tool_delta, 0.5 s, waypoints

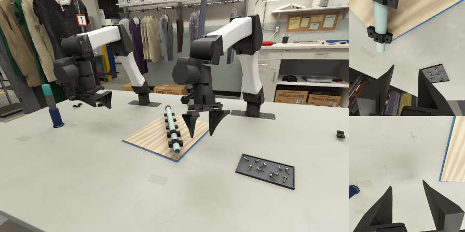R -316 267 739, 3 100 6, 94 0 -35, 75. L 72 293 517, 5 92 -39, 97 5 24, 61. Camera 381, -2 41 91, 100 4 0

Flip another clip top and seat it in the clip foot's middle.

R500500500 L398650534495486477499
